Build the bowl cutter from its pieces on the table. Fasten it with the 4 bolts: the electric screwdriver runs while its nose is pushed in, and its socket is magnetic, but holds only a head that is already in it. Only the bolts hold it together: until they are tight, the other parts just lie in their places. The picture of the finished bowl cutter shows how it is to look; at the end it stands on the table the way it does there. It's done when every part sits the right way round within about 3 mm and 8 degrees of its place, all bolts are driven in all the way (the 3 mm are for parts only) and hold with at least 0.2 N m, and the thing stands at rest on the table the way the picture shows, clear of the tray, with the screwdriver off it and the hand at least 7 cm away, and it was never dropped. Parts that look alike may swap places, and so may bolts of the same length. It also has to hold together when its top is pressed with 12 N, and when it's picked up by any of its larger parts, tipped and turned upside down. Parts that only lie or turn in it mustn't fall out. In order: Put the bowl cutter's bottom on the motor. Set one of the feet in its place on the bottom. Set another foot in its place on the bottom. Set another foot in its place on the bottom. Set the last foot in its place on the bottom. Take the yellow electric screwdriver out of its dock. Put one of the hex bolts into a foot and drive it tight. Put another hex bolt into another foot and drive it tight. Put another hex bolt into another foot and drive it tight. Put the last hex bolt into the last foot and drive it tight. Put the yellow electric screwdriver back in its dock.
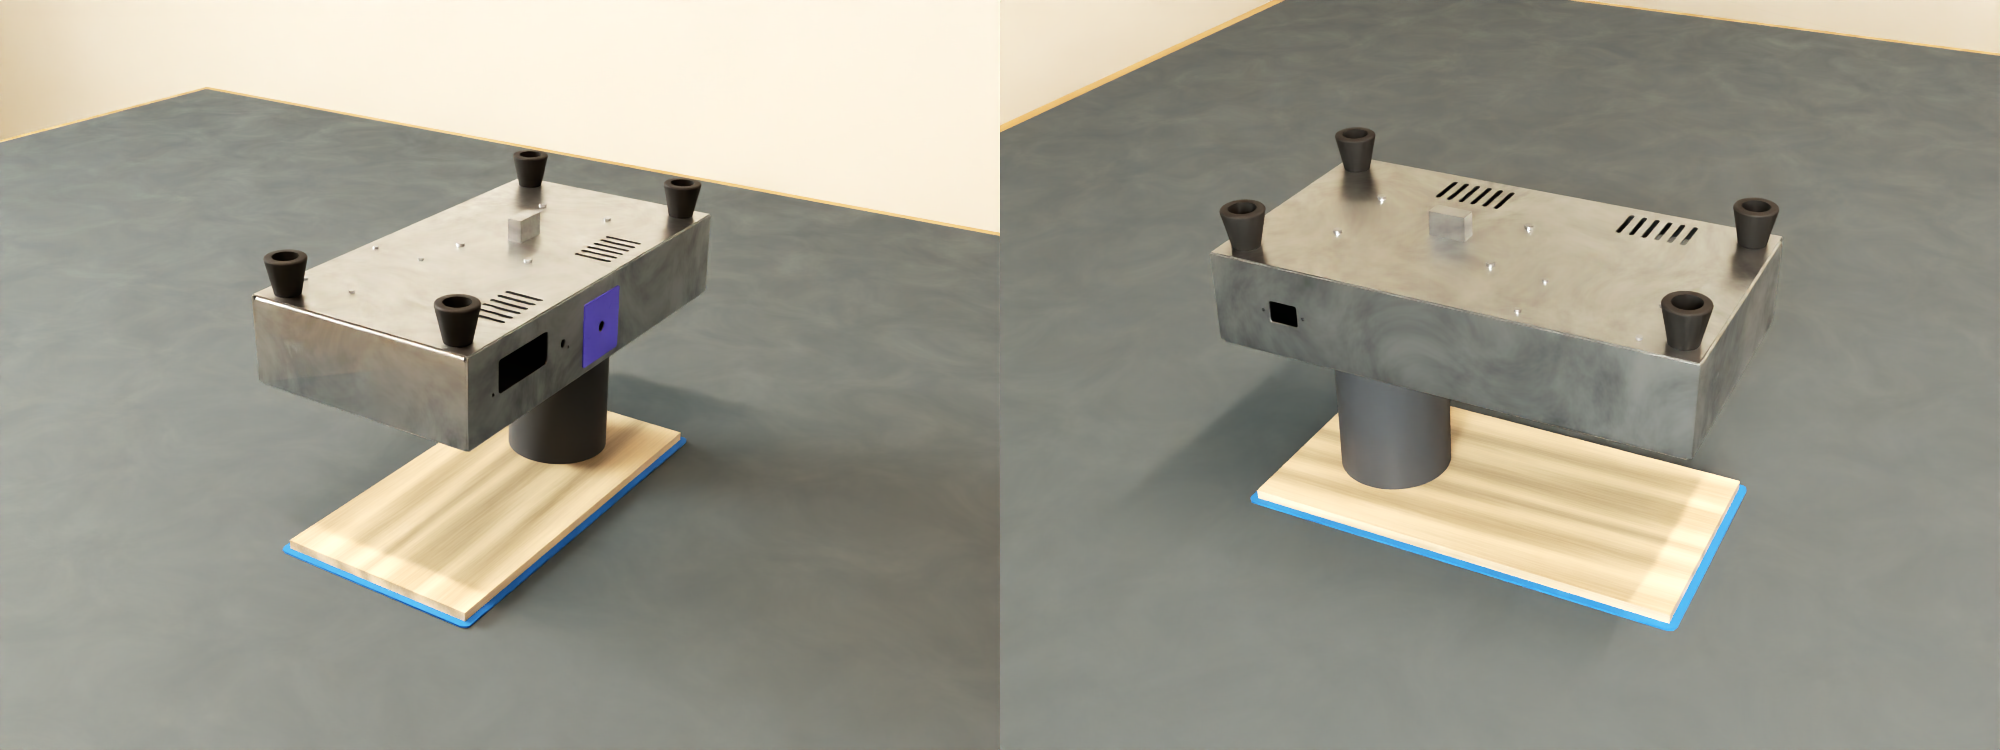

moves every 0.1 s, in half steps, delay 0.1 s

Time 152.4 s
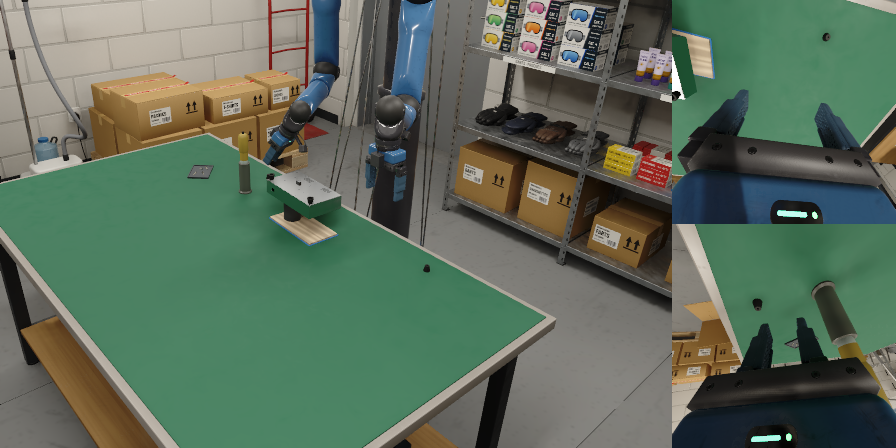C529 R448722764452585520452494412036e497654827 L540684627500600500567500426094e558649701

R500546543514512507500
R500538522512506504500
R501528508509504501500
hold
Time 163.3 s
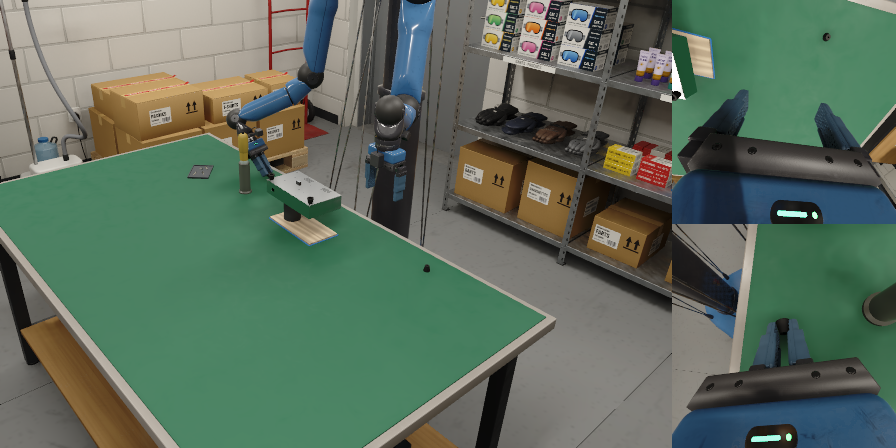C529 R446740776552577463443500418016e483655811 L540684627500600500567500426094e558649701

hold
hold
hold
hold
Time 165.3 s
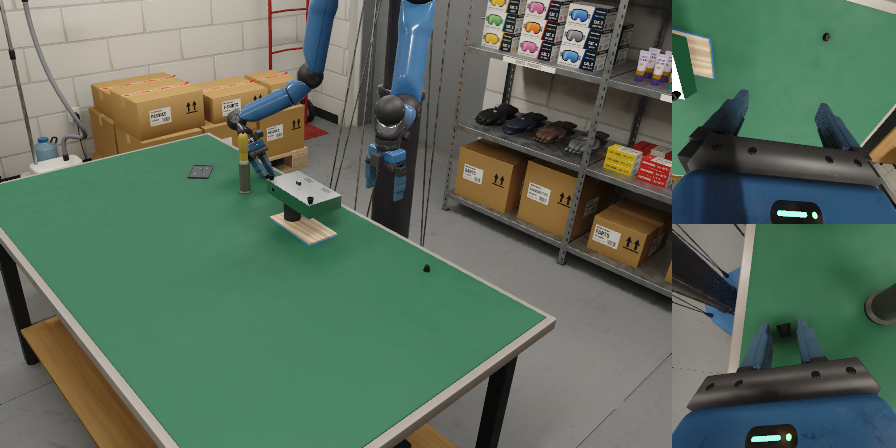C529 R445741777551579466444501417036e484655811 L540684627500600500567500426094e558649701

R500484504543498532500
R503484503546498535500
R503486503545500538500
R503488501540500542500
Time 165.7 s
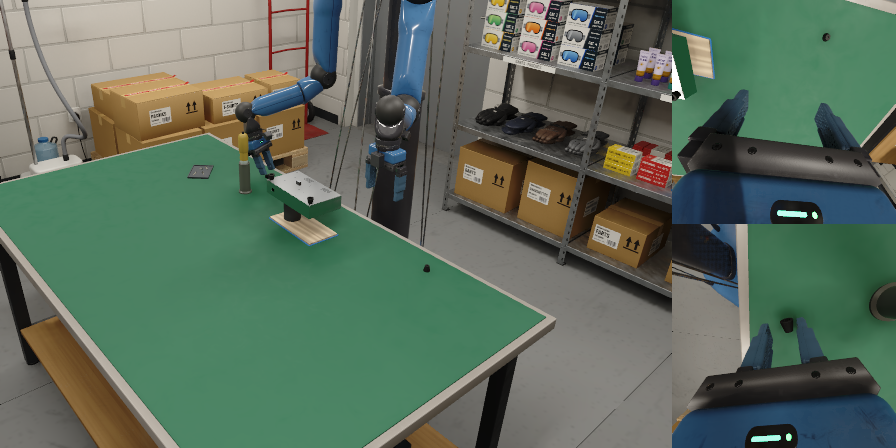C529 R446737778530595494444512418036e496655815 L540684627500600500567500426094e558649701

R505488496538500545500
R506490493532498548500
R508490493525494551500
R507490491517492547500
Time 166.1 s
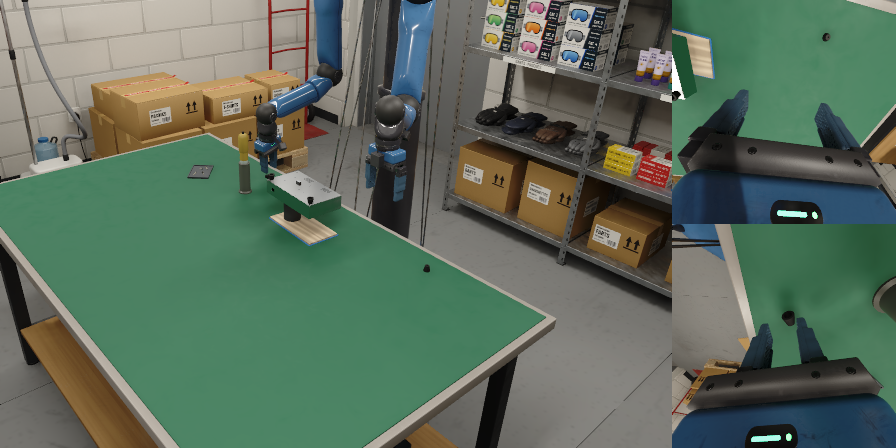C529 R447735777495597522439515422036e500655821 L540684627500600500567500426094e558649701

R509494490509492539500
R509496490506490530500
R508496493502490521500
R504498494500496511500
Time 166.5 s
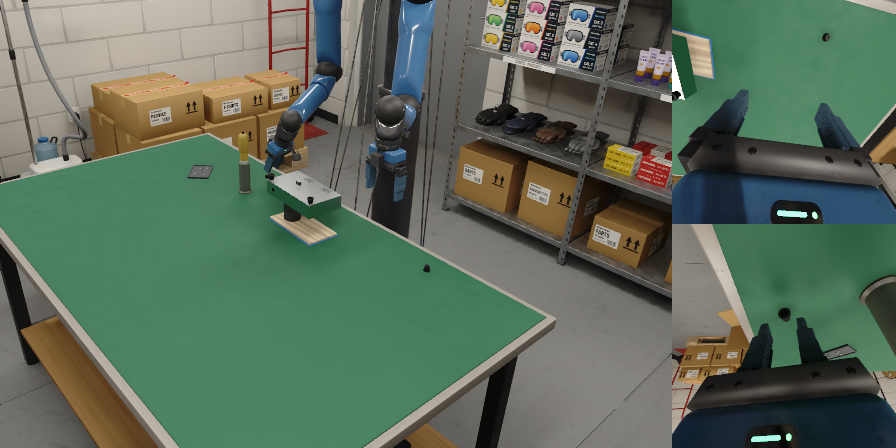C529 R448733775464588529442503419036e499654827 L540684627500600500567500426094e558649701

hold
R500500500
hold
hold
hold
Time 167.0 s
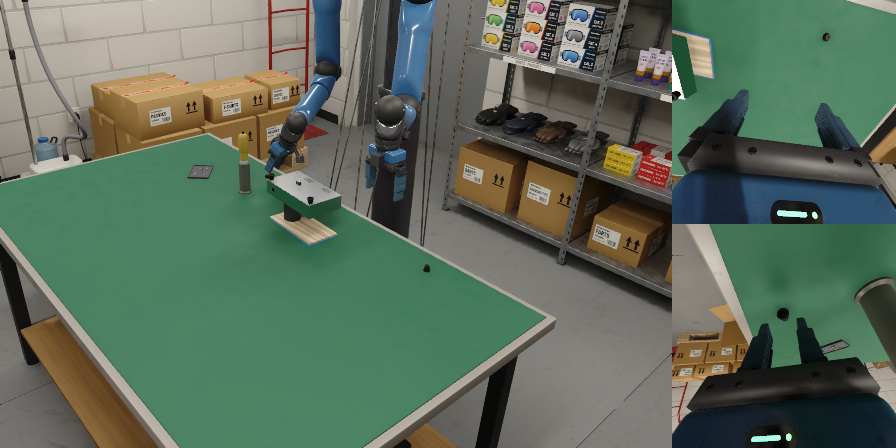C529 R449733774459587528443500418036e499654828 L540684627500600500567500426094e558649701

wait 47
R498502501500498500500
R497508503500494500500
R495514509500492500500
R489522511500492500500
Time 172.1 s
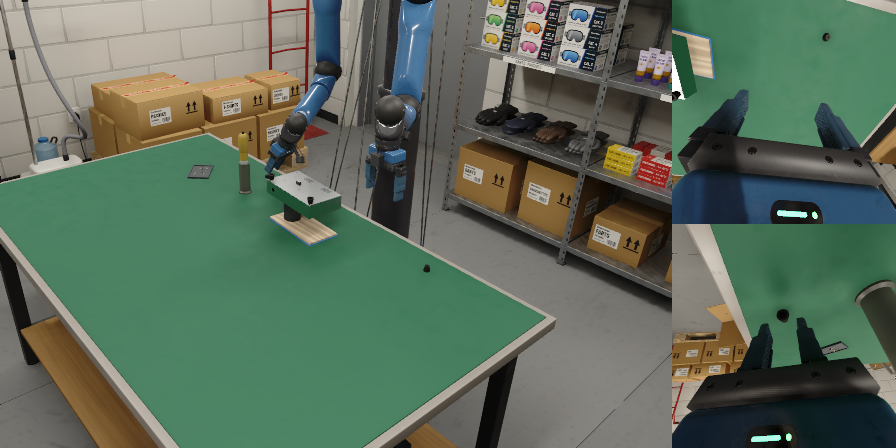C529 R448734775458587527445500416036e499654828 L540684627500600500567500426094e558649701

R488526509500492500500
R491524506
R493520505
R495516504
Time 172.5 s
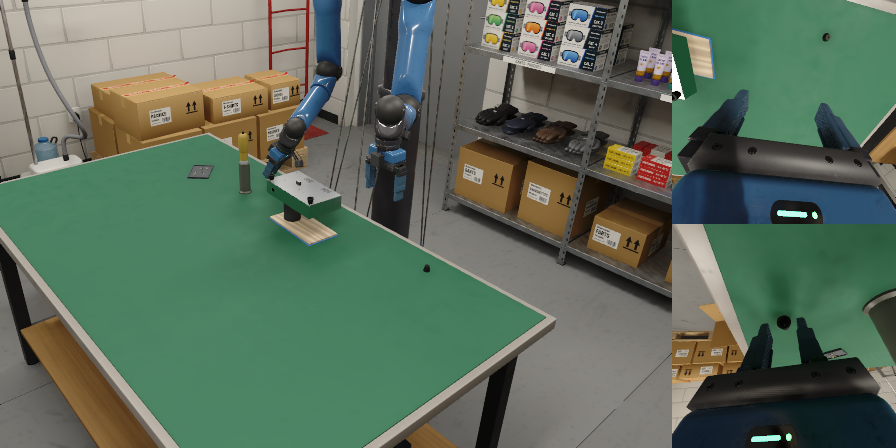C529 R446740776457587526449500414036e499654828 L540684627500600500567500426094e558649701

R496510501
R498506501
hold
hold
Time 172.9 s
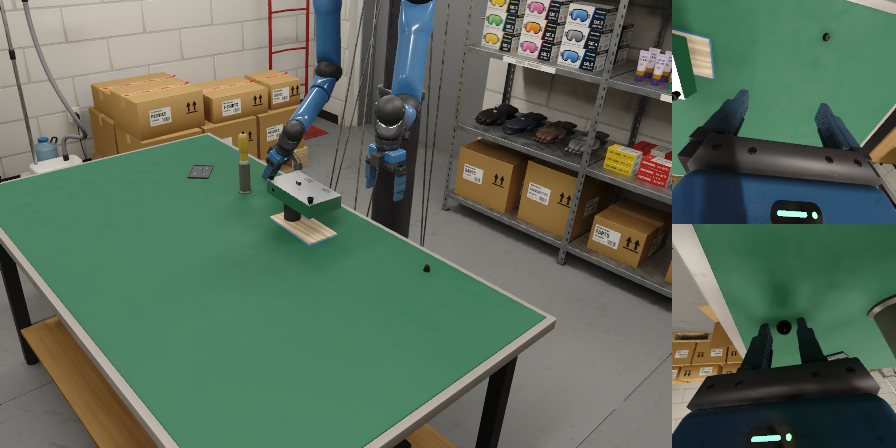C529 R445742777457587525449500414036e499654827 L540684627500600500567500426094e558649701

R500498500500500500464
hold
hold
hold
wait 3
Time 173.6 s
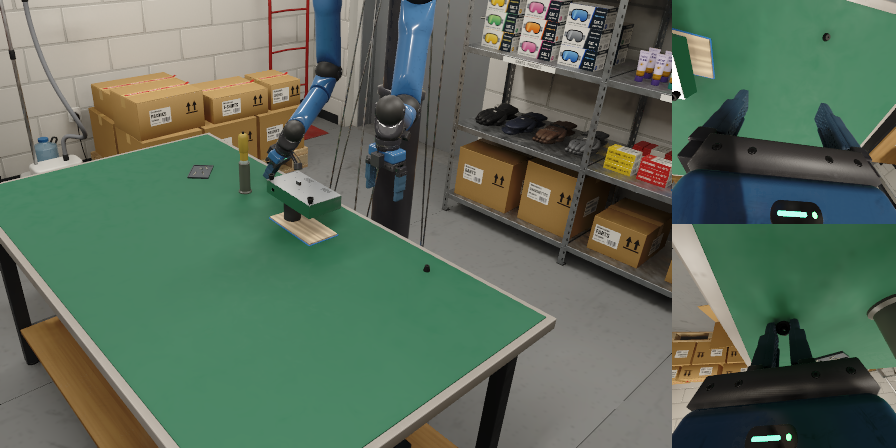C529 R445742777457587526449500414019e499654827 L540684627500600500567500426094e558649701

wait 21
R502496499496500500500
R502476495486508501500
R504454490470516501500
R513440478454524499500
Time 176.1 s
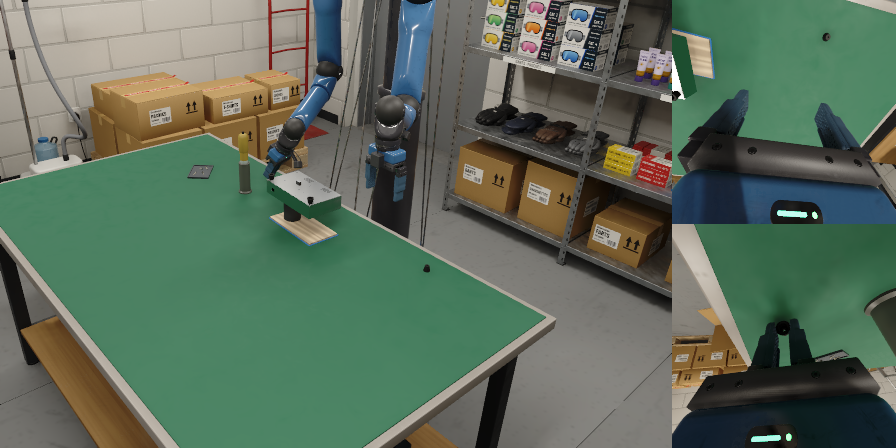C529 R446739776458588522447495415019e500654829 L540684627500600500567500426094e558649701

R521432461444528494500
R530434445442530489500
R537442431441530483500
R540450428442528478500
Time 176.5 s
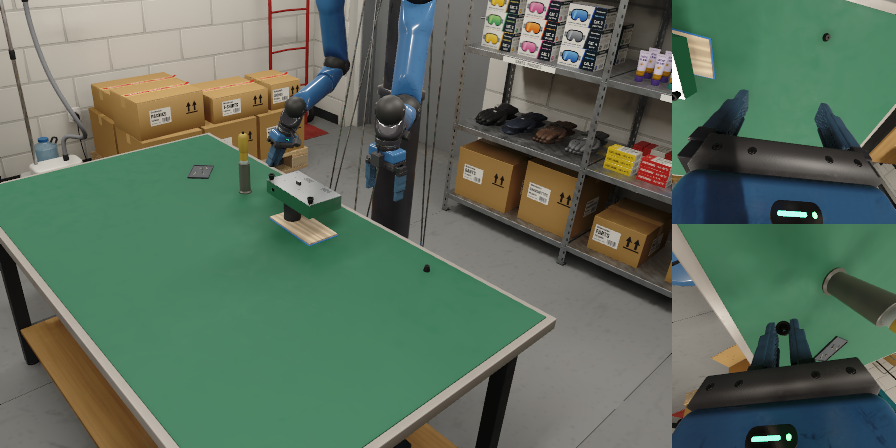C529 R450725768464593494430469436019e507650840 L540684628500600500567500426094e558649701

R541456430444528473500
R541454430446530468500
R543450429447530465500
R546446428450528462500
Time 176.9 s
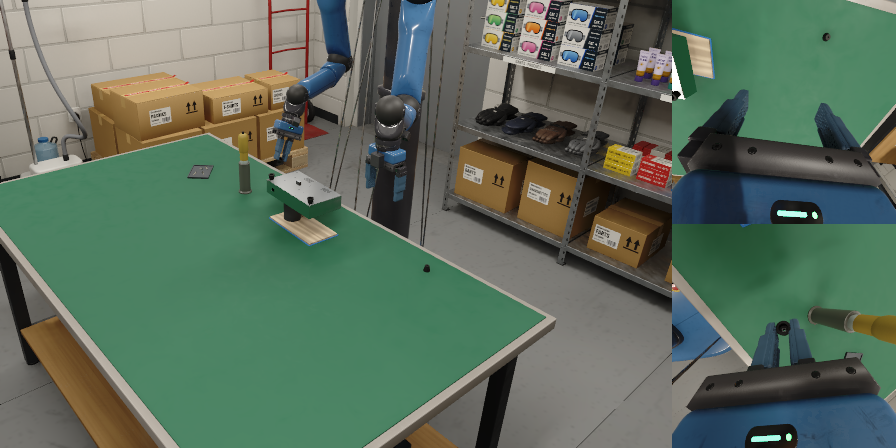C529 R458716754476591465414463464019e510648844 L540684627500600500567500426094e558649701

R548444425452524461500
R548444421457518461500
R546448421462512465500
R539466431474506474500
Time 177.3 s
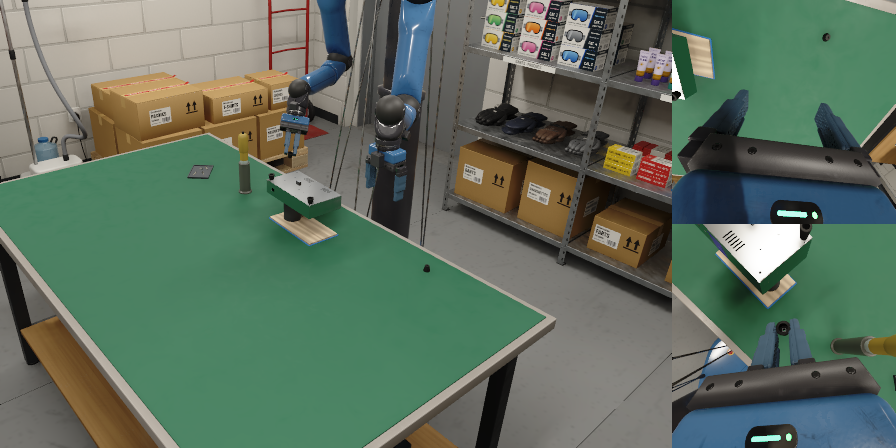C529 R469704738491578438402483494019e509648845 L540684627500600500567500426094e558649701

R530486441485502484500
R516508459493500492500
R506518476
R502514488
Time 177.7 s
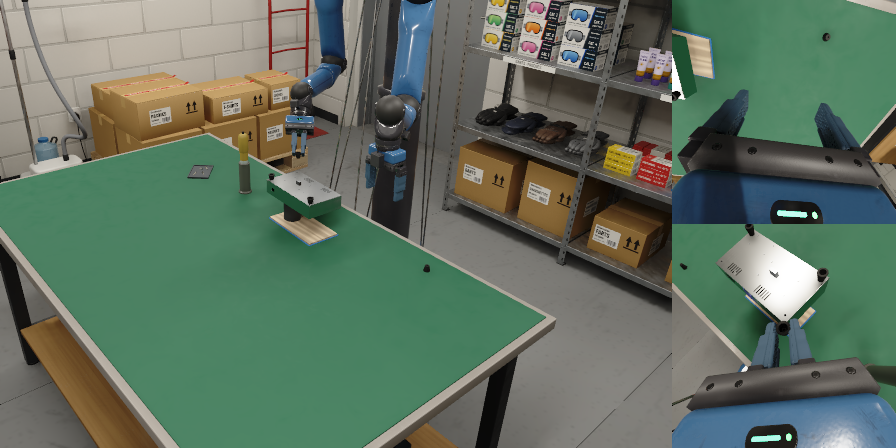C529 R477698724500567426400499500019e504650841 L540684627500600500567500426094e558649701

hold
hold
hold
hold
hold
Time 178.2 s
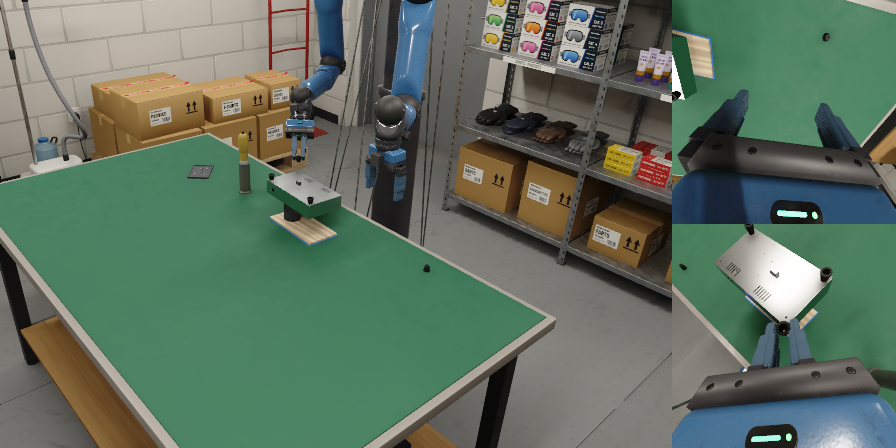C529 R477700721500567426400500499019e503651840 L540684627500600500567500426094e558649701

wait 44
R500502494
R497506486
R496510480
R495512476
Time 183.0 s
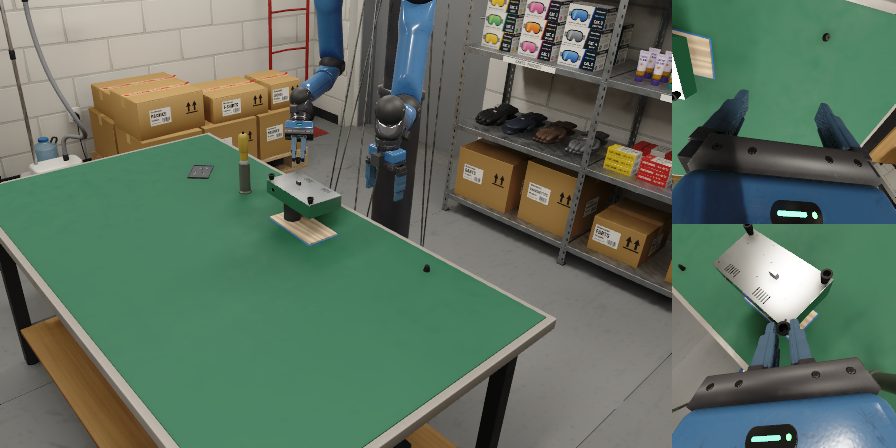C529 R476701719500567426400500499019e502651839 L540684627500600500567500426094e558649701

R496510478
R497508482
R499506486
R499504492
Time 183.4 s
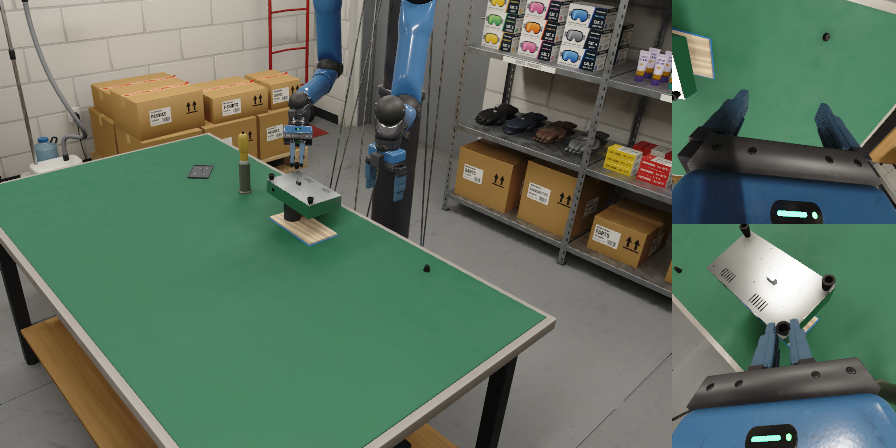C529 R476704714500567426400500499019e500653834 L540684627500600500567500426094e558649701

R499502496
hold
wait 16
R502502499
R502506499
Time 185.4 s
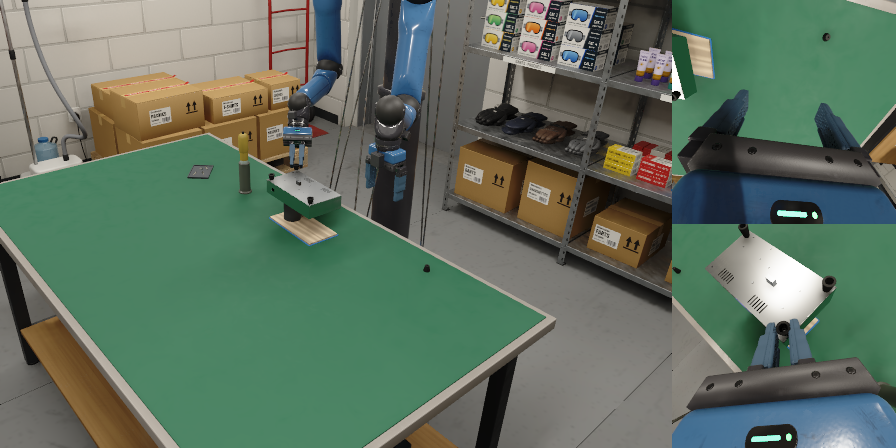C529 R475704714500567426400500499019e500653833 L540684627500600500567500426094e558649701

R502508499
R502508499
R502508499
R502510499
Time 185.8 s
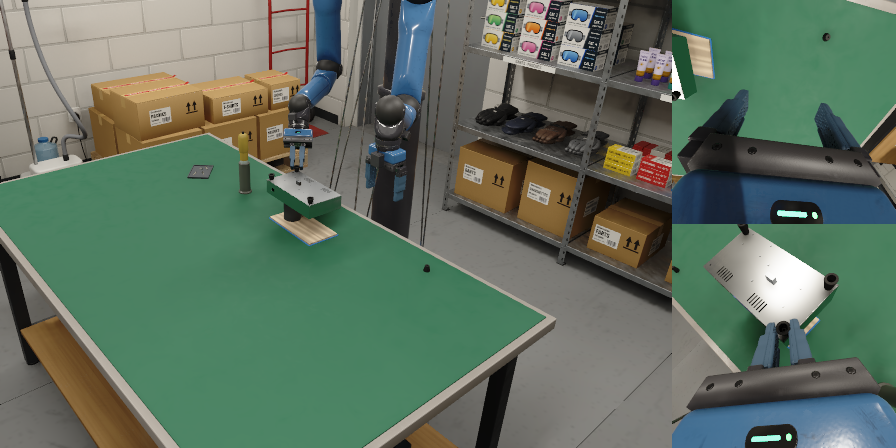C529 R476706713500567425400500499019e500653832 L540684627500600500567500426094e558649701

R502510499
R500500500
hold
hold
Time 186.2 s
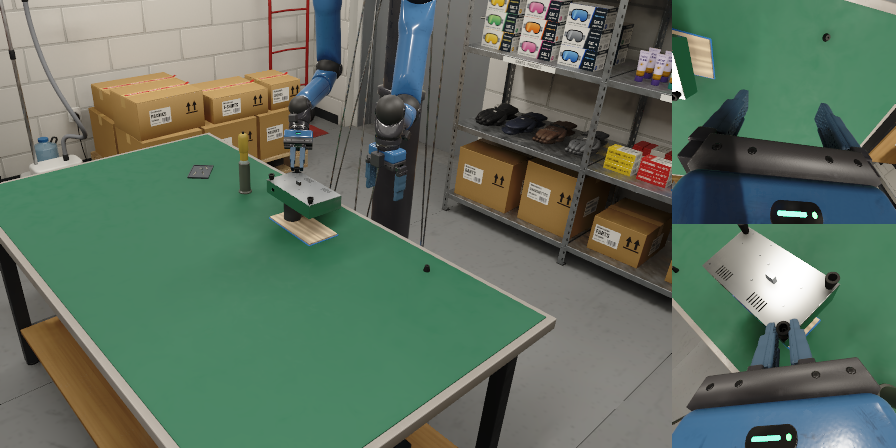C529 R476706713500567425400500499019e499653832 L540684628500600500567500426094e558649701

hold
hold
hold
hold
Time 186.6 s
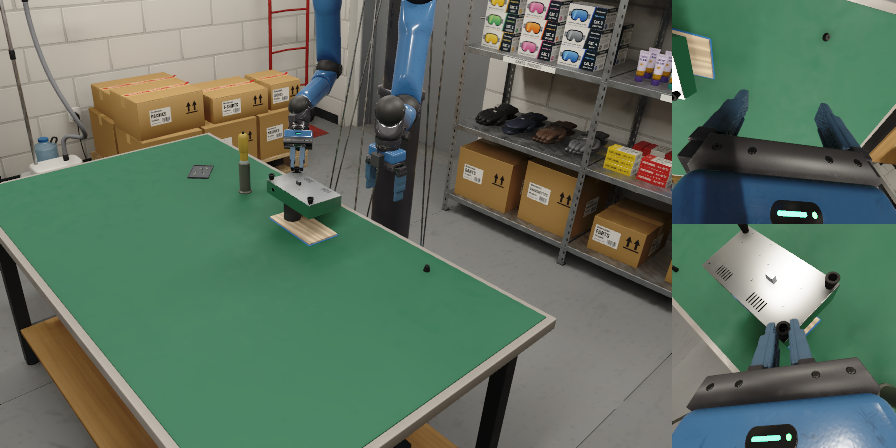C529 R476706713500567425400500499019e499653832 L540684627500600500567500426094e558649701

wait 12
R500500500500500500517
hold
hold
hold
hold
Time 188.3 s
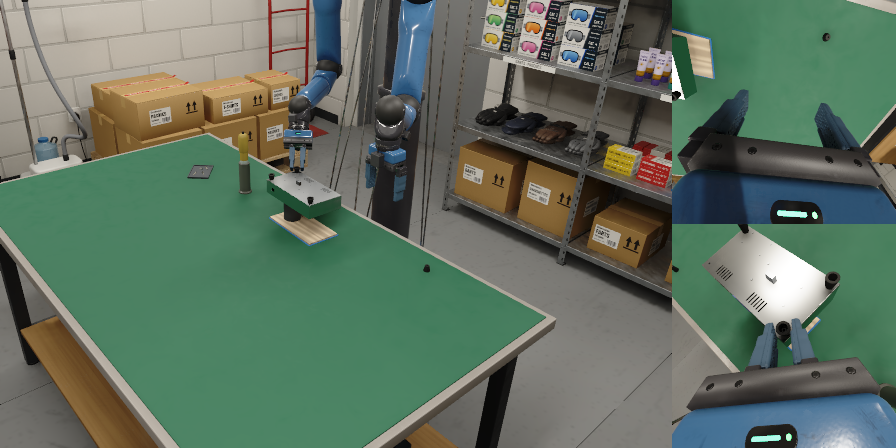C529 R476706713500567425400500499030e499653832 L540684627500600500567500426094e558649701

hold
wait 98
R501498502
R500488504 L514510499498504505500
R500478506 L533524497496508510460
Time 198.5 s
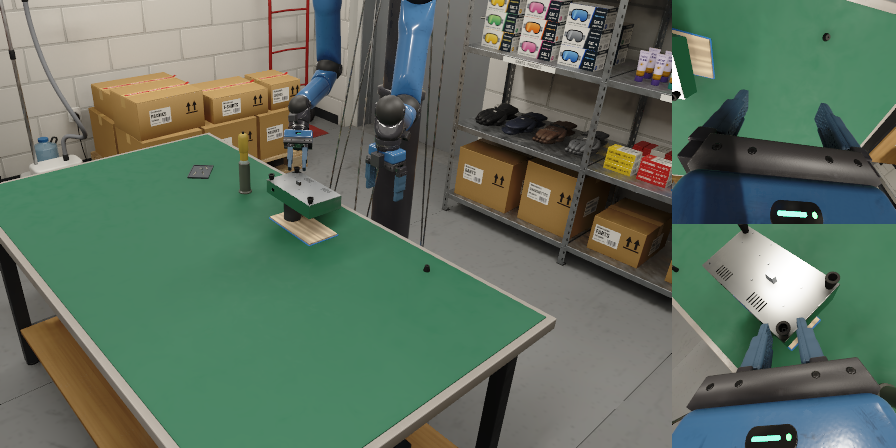C529 R476706713500567425400500499036e499653832 L540684627500600500566500425094e558649701

R501468508 L552538494490518519460
R500460511 L564550492486526529460
R501454514 L569554496483532537460
R502450516 L570552498480534540465
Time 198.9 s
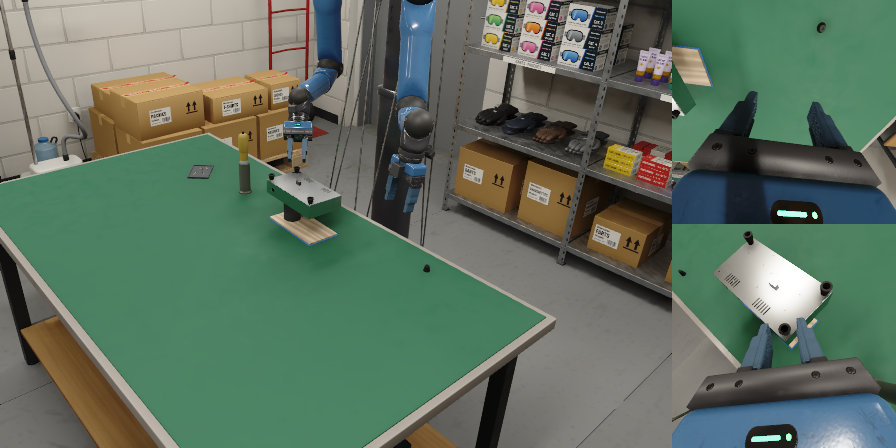C529 R476698716500567425400500499036e500653835 L552694626481598493553504416064e564652707

R500452517 L568552499480534540500
R498462516 L565552500481534538500
R497470514 L559546498482528531500
R498472512 L555540497487522522500
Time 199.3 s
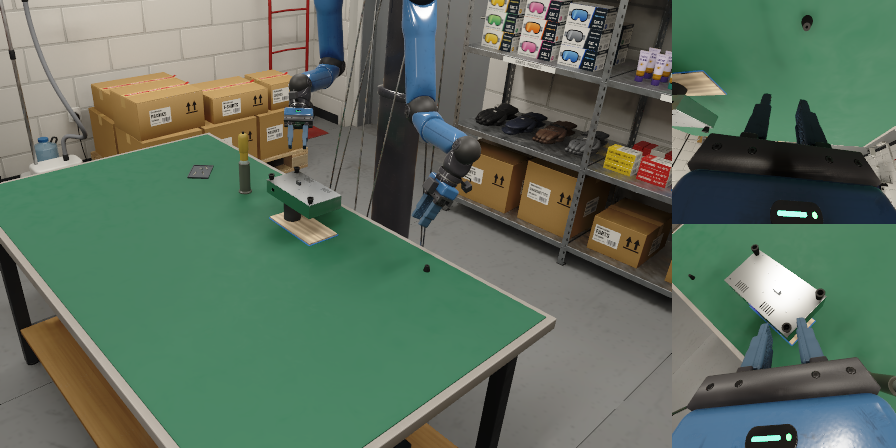C529 R476689720500567425400500499036e502651838 L567706626450586488528503404036e572652710

R499474509 L545530499491514514500
R501480508 L535520501495508509500
R500488506 L520512501498504505500
hold
